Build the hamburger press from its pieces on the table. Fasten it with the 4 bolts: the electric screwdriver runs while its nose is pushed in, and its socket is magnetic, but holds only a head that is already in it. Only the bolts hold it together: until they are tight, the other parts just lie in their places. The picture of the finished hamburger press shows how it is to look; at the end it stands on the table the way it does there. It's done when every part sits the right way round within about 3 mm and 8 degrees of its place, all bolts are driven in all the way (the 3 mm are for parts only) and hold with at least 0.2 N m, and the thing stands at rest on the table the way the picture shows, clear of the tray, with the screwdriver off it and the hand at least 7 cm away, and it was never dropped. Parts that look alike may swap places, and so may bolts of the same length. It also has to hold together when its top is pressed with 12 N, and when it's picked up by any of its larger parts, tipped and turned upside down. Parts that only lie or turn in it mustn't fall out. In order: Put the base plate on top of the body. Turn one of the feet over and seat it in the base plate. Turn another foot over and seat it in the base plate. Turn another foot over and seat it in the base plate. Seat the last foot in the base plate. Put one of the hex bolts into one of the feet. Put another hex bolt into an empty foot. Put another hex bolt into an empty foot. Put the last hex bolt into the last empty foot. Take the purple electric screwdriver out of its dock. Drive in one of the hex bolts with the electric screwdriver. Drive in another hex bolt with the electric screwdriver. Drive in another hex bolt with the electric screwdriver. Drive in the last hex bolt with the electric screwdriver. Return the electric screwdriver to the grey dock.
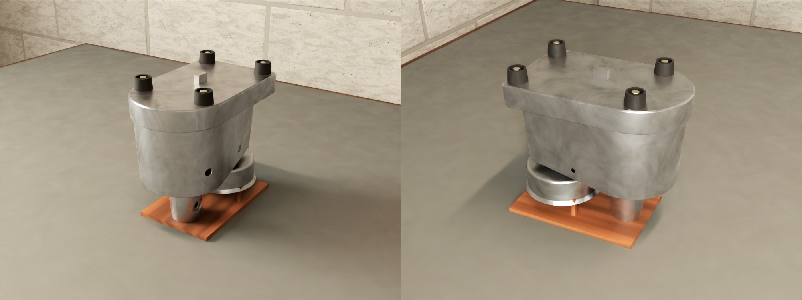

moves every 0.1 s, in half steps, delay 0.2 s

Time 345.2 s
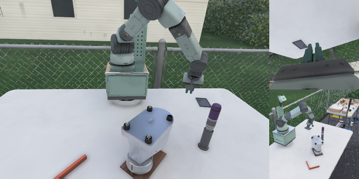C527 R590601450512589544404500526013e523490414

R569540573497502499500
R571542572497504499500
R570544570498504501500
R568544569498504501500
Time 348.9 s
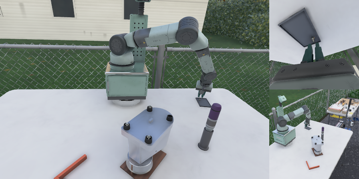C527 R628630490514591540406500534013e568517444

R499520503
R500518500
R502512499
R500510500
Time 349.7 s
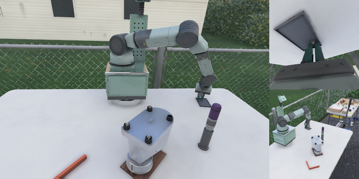C527 R628635490514591540406500534013e569521444

R500500500500500500487
hold
hold
hold
hold
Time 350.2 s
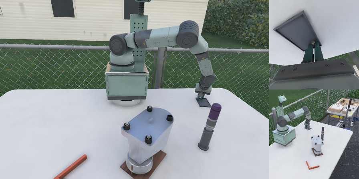C527 R628635490514591540406500534004e569521444

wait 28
R499492496
R493480492
R478474474
R460478449498500501500
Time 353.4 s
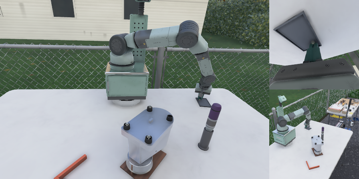C527 R628634490514591540406500534004e569521444

R444484429e461466450
R433494422
R432504418
R433512420499500503500
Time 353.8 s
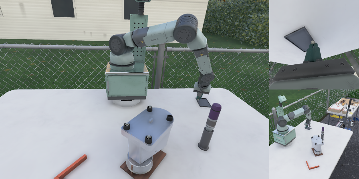C527 R620629480515591539406501534004e563513436

R444518433
R462522454
R475522473
R491520488
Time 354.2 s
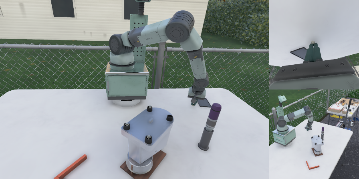C527 R606631463514591539406500534004e552512423

R499514496
R500506500
hold
hold
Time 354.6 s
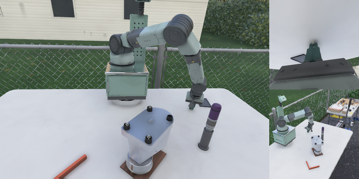C527 R603636459514591539406500534004e551515420

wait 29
R500502500500500500520
hold
hold
hold
R498496501506500498500
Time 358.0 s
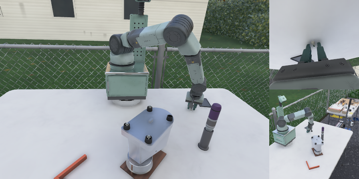C527 R603636459514591539406500534023e551515420

R497486497517500494500
R497480492524500491500
R498482490530500489500
R498486490532500488500
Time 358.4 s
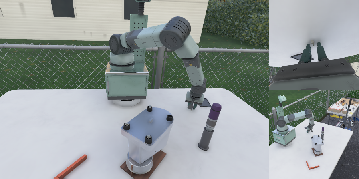C527 R602634459516587546406500534024e547518415

R498488488532500488500
R498490490530500489500
R499496492526500490500
R498500494517500494500
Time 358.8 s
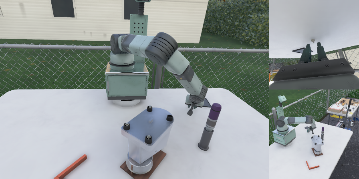C527 R602631456523573565406500534024e532531401

R499500498508500497500
hold
hold
hold
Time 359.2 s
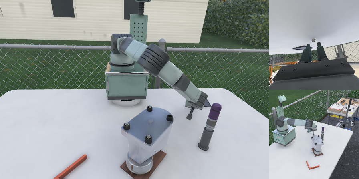C527 R601630455526564572406500533024e525541397

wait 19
R500502500
R498506501500498500500
R498510501500496500500
R500514500500496500500
R502514499
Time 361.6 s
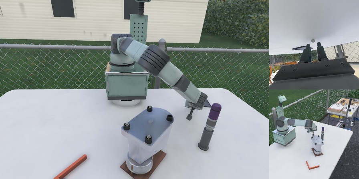C527 R601631456525564573405500533024e525542397

R501510502
R498508501
hold
R500502500
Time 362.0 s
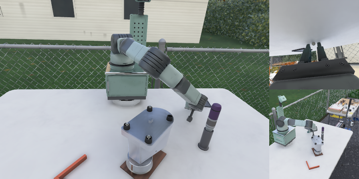C527 R601634456524564573405500531024e526544398

R500502500500500500476
hold
hold
hold
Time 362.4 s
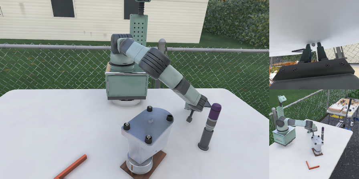C527 R601635456524564573405500531024e526545398

R500500500
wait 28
R500498500
R497484499
R497464497498500501500
R487454481489500504500
